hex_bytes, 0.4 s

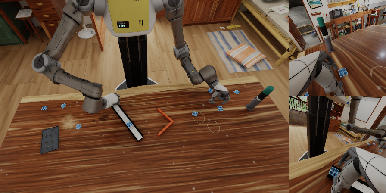R -227 801 497, -16 96 22, 77 -2 63, 22, tips 15 24 122, 17 78 124, 7 47 80, -11 43 71. L 450 833 503, -3 93 -36, -100 -1 5, 25, tips 15 -22 123, 17 -79 124, 7 -47 80, -11 -44 71. Base. Camera 869, -2 83 56, 100 2 0

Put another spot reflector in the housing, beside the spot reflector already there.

80F7E77CA800800800C37800800800800800800800800800800800800800800800800800800C30800800800800800800800800800800800800800800800
